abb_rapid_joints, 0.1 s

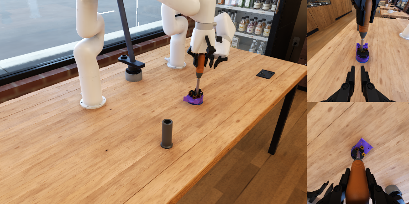R joints 34 9 11 108 -3 64 81, 427 29 218, 1 -1 -100, -58 -82 0, 34. L joints -4 -9 -5 157 79 64 -142, 404 197 151, 23 -86 -45, -96 -27 3, 13. Camera 1011 -902 645, -59 62 -51, 73 69 0
T_ROB_R: MoveAbsJ [34.4,9.0,10.8,107.8,-2.5,63.6,81.4], vmax, fine, tool0;
T_ROB_R: g_MoveTo 34.5;
T_ROB_L: MoveAbsJ [-3.7,-9.1,-5.3,156.8,78.8,63.8,-141.9], vmax, fine, tool0;
T_ROB_L: g_MoveTo 13.0;

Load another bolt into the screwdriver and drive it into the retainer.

T_ROB_R: MoveAbsJ [34.4,8.6,10.9,108.4,-2.3,63.1,81.4], vmax, fine, tool0;
T_ROB_R: g_MoveTo 0.3;
T_ROB_L: MoveAbsJ [-4.7,-9.1,-5.9,156.2,77.0,62.6,-132.6], vmax, fine, tool0;
T_ROB_L: g_MoveTo 10.0;
